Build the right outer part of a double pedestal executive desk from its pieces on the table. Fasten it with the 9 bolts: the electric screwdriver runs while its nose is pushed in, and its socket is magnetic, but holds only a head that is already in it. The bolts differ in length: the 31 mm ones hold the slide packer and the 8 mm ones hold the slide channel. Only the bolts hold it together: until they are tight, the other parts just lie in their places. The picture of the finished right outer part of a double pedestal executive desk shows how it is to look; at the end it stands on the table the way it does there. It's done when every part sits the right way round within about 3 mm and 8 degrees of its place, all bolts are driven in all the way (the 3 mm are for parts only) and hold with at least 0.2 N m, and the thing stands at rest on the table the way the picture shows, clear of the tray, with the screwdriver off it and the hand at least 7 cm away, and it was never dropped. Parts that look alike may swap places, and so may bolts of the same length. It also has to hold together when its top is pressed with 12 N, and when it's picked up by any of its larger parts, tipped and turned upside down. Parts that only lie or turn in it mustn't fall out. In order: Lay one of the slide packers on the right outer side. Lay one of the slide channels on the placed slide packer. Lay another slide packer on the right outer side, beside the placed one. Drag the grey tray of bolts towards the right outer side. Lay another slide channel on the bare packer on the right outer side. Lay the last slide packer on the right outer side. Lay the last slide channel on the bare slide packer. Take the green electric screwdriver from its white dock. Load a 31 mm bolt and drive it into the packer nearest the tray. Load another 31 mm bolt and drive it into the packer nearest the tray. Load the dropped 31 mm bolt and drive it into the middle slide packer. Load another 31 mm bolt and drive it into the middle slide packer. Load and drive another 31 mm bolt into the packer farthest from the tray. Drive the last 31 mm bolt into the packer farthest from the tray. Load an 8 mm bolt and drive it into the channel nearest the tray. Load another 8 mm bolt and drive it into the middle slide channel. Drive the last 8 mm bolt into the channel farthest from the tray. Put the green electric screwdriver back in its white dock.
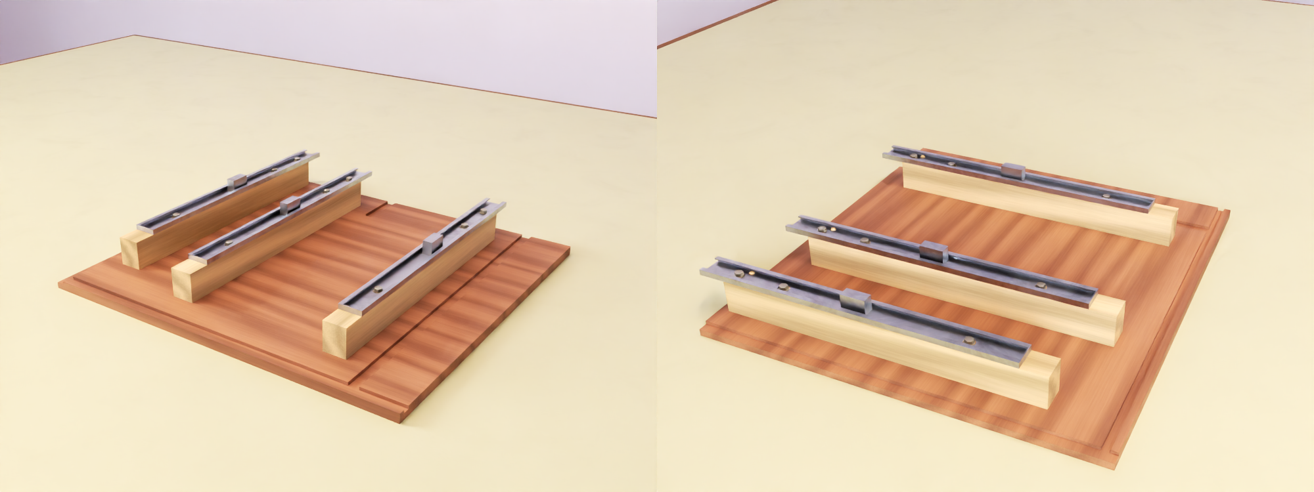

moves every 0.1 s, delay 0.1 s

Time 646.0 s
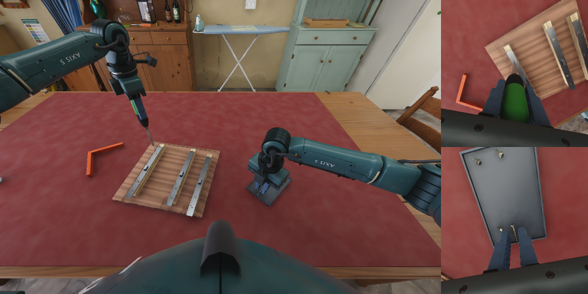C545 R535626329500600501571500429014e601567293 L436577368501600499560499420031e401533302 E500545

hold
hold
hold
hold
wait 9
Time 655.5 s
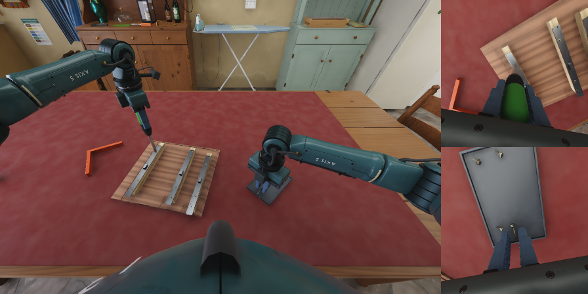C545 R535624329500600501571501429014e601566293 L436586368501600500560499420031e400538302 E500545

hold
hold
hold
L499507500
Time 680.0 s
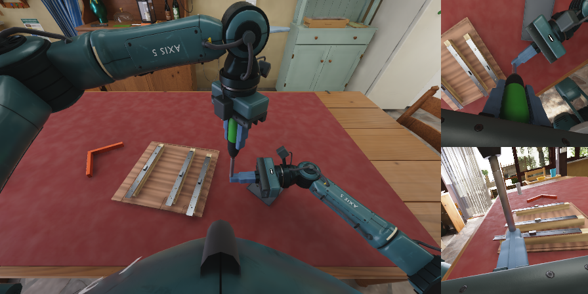C545 R506603324400508501501500600000e602596261 L508566324500600500560500420030e435523313 E500545

hold
hold
hold
hold
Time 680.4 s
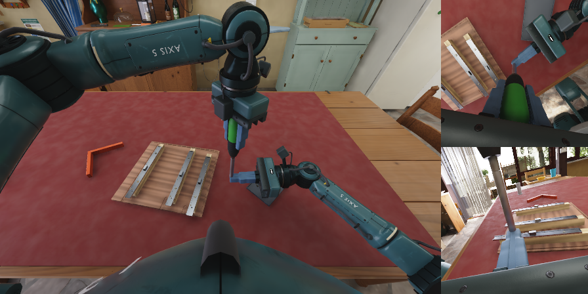C545 R506603324400508501501500600000e602596261 L508566324500600500560500420030e435523313 E500545

hold
R500499500500500501514
R500499500500500500510
hold
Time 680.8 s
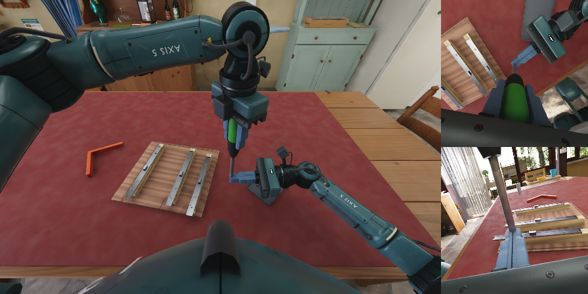C545 R506603325400508501501500600009e602596261 L508566324500600499559499420030e435523313 E500545

hold
hold
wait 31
R502499500
R506499500 L499500501
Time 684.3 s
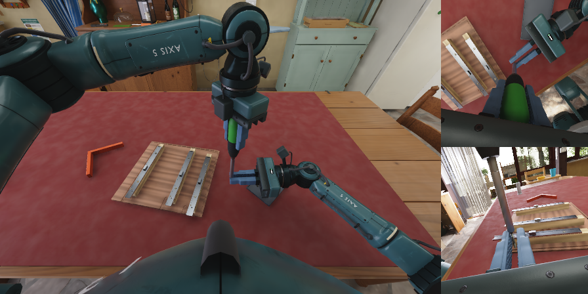C545 R506603325400508501501500600010e602595261 L508566324500600499560499420030e435523313 E500545

R511499500501499499500 L493501502
R514500501503499497500 L486501502
R515502502507499494500 L478500503
R514503503511498491505 L470500504
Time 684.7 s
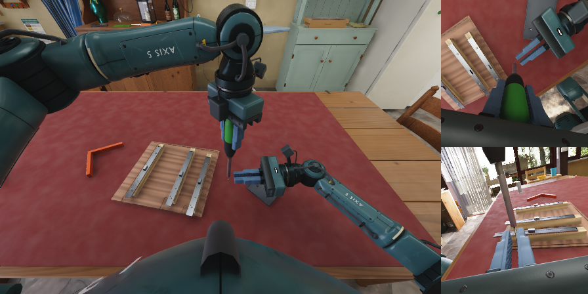C545 R511602325401511500500496600010e605593260 L504567325500600500559500420030e429524312 E500545

R511505504516497488500 L462501505
R508507504519495485500 L456501506
R507507505520493483500 L454501506
R506507506521492483500 L454501506
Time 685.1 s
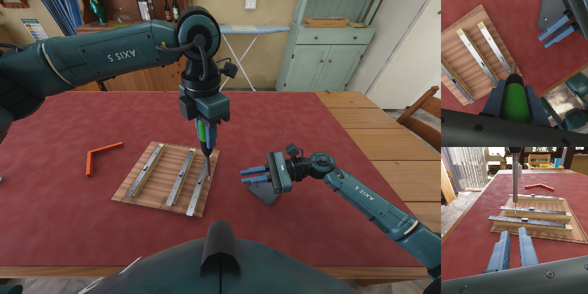C545 R516605327405531500491472595015e609588264 L487568327500600500560500420030e412526308 E500545

R507507506520491483500 L455501506
R507507506519490483500 L455501506
R507506506519489483503 L455502506
R507506506518487483500 L454502505
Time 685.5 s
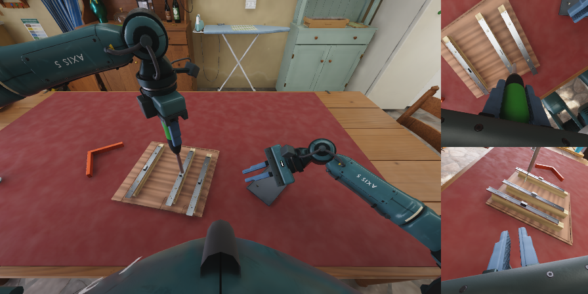C545 R519608329416555500467450580015e610582270 L466569330500600500560499420030e397529299 E500545

R508507506517486483496 L454503505
R508507506516485483500 L455504506
R508507505515484483500 L456505506501500500500
R508507505514483483500 L458505506e478502476
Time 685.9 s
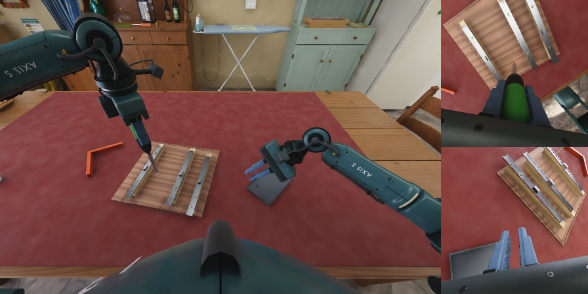C545 R523611332434575500438445555014e608578277 L446570332500600500559499420030e384532288 E500545

R508507505513482483500e492491518 L464507505
R508507505511481482500 L472509503e488503484
R508508504510480482500 L481509502
R508506505509480483500 L490506502
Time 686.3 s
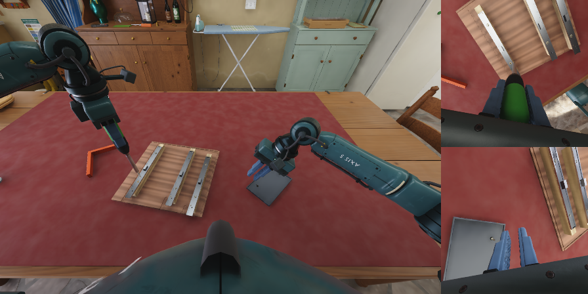C545 R526614334457590499413458524014e605574285 L432574334501600500559500420030e379533281 E500545

R508508504507479483500 L496507500
R507507504506479483500 L499504500
R507508503505480484500 L500502500
R506509502504481485500
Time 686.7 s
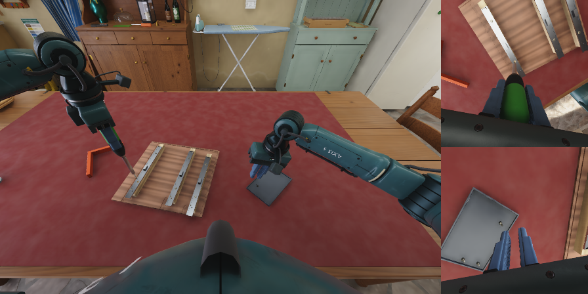C545 R530618336482598499402482490014e599571292 L430577335500600500559500420030e378534280 E500545

R505510502502484487500
R504511502501488490500
R502511501501493494500
R501511500500497498500
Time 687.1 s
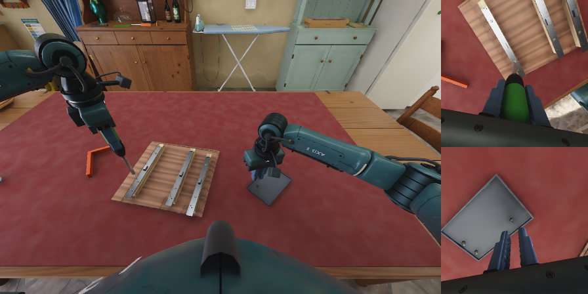C545 R532622337499600500405500469014e595570296 L430577335500600500559500420030e378534280 E500545

R500508500
R500505500500500500500
hold
hold
